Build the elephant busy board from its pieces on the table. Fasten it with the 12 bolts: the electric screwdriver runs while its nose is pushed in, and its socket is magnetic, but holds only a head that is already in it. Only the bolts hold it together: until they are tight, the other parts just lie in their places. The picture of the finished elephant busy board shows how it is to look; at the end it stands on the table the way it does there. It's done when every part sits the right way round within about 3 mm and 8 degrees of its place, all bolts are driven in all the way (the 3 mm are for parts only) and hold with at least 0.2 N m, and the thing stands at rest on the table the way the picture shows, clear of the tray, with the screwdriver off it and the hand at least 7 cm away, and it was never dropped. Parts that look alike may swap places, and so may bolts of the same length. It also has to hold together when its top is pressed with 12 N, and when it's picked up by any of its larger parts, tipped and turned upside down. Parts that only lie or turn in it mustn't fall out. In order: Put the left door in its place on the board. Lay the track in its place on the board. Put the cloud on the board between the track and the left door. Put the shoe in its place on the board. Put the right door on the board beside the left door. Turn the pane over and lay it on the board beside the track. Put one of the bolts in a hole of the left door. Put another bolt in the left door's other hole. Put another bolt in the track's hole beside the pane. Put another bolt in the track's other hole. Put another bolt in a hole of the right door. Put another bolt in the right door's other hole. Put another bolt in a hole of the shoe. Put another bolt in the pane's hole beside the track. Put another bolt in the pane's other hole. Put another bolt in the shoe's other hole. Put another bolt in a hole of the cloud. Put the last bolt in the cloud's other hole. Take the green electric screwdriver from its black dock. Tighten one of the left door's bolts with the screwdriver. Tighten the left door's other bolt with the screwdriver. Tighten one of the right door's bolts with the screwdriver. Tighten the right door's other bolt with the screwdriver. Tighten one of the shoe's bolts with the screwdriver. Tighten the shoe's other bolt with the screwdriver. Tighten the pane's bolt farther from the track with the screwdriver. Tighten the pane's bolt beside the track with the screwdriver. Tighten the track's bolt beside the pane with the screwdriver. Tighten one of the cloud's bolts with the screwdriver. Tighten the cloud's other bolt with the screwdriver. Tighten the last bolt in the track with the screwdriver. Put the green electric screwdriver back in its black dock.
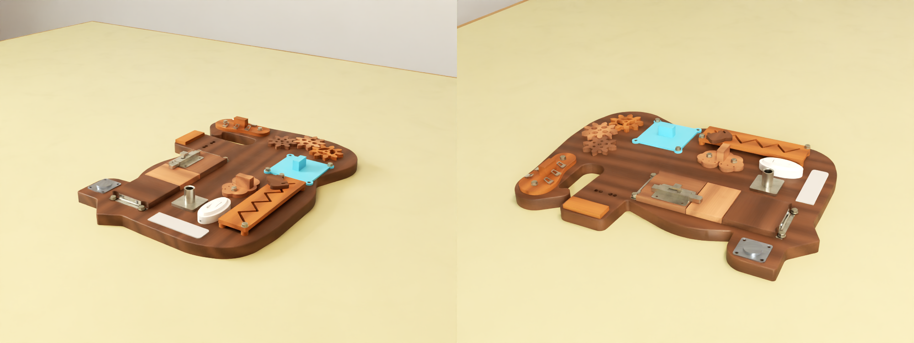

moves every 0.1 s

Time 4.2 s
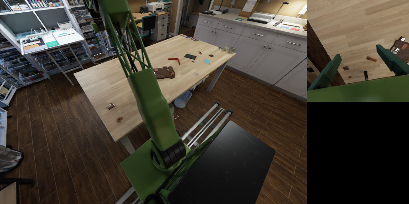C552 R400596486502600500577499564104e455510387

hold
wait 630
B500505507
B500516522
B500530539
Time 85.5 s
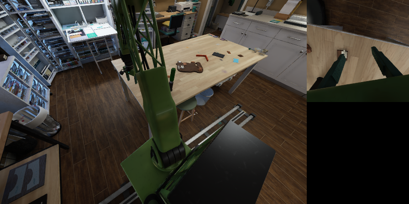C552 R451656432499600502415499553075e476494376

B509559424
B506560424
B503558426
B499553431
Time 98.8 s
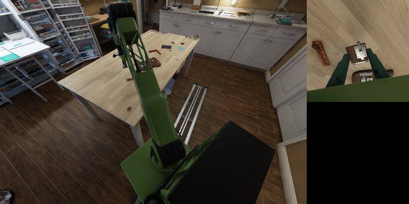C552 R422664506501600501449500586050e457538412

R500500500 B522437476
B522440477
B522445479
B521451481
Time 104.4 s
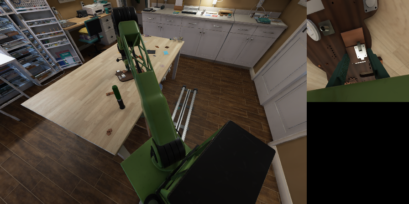C552 R428676507502600502451499587050e461543420

hold
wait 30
R500501500500501501500
R500503500
R500504500
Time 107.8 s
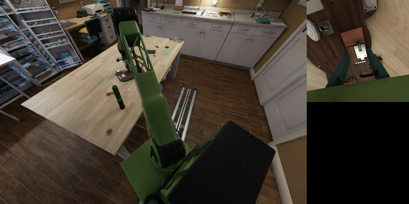C552 R428677507501600502451499587050e462543420

R499504500
R500503500
hold
hold
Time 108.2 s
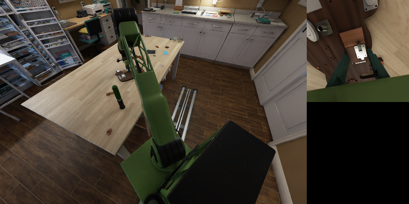C552 R428678507501600502451499587050e462544420

hold
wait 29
R499501500500500500515
R500500500500500500506
hold
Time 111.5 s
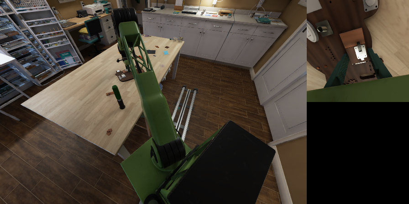C552 R428678507501600501451499587054e462544420

hold
hold
hold
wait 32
R499491499
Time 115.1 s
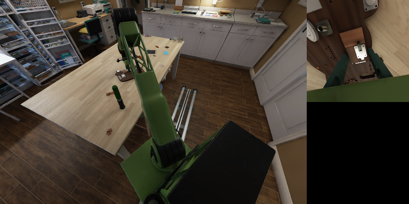C552 R428678507501600502451499587056e462544420

R499477499
R498470492
R495476480
R491487466499501500500
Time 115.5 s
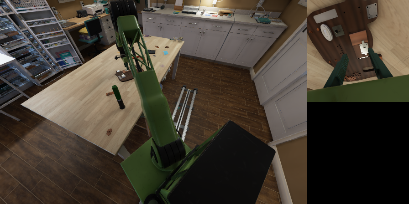C552 R426667501501600502452499587056e462536415

R488496455
R487503451500501500500
R486505449
R486505449500501500500
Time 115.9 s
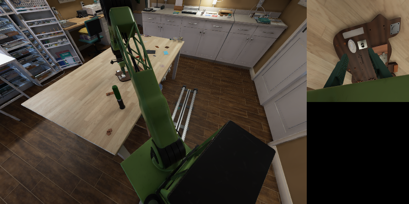C552 R420668480501600502453499588056e458526405

R486505448
R487505448499501500500
R487504448
R487504448499501500500
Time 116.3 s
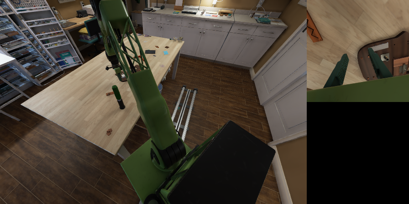C552 R415670460501600502454499589056e452518394

R487505448
R486505448500501500500
R486505449
R486504451499501500500
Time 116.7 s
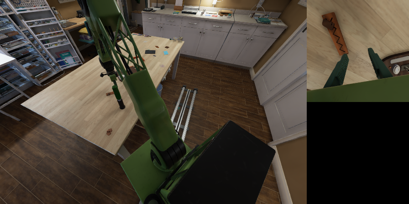C552 R408673436500600502455498589056e446513384

R487505453499501500500
R490504461
R493503471
R496502484
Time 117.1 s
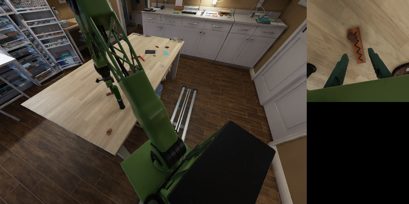C552 R404674421500600502456499590056e441510376

R498501493
hold
R500500500
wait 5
R500500500500501500500
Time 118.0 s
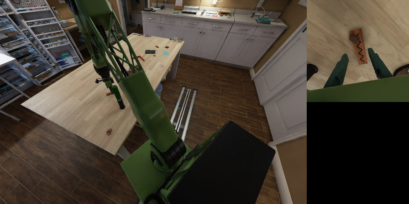C552 R404674420500600501456499590056e440510375

hold
hold
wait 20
R500504501500500500483
R499513504500502500500
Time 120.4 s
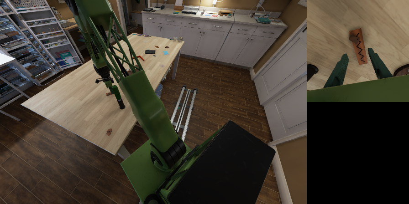C552 R404675420500600501457499590053e440510376

R499520506
R499519504500502500500
R500514501
hold
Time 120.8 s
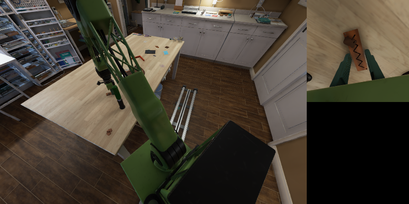C552 R403682422501600501459499591039e437515380

hold
hold
hold
hold
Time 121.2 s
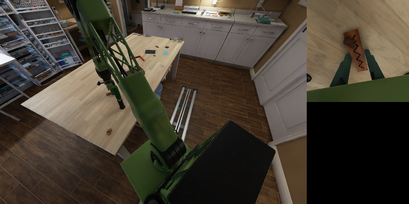C552 R403682422501600501459499591039e437515380

R500501500
hold
R500499500500500500518
R500492500
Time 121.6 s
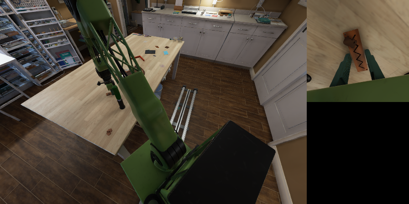C552 R403682422501600501459499591042e437515380

R500484500
R500482500
R500485500
R500491500
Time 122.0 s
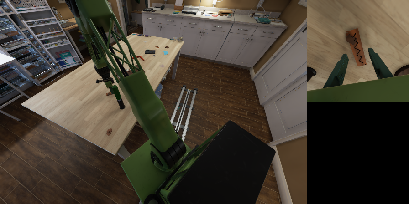C552 R403676422501600501459499591057e439511377

R500497500
R500500500
hold
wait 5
R499499500
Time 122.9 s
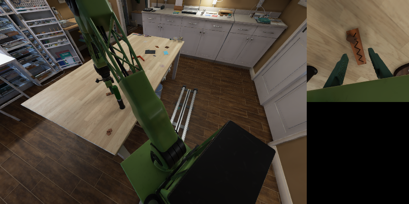C552 R403675422501600501459499591057e440511376

R499498500500499500500
R499498500
hold
hold
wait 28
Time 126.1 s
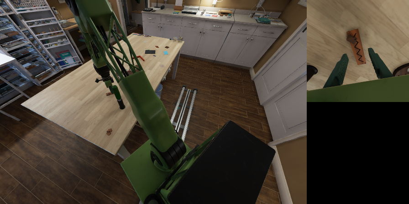C552 R403674422501600501458499591057e440510376

R500500500500500500482
R500506500
R501516500
R501520501
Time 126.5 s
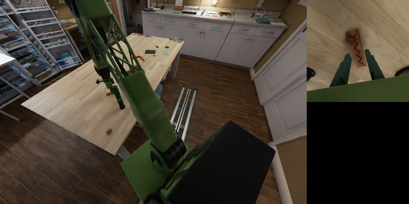C552 R403679422501600501458499591039e439512378

R501518500
R500511500501500500500
hold
hold
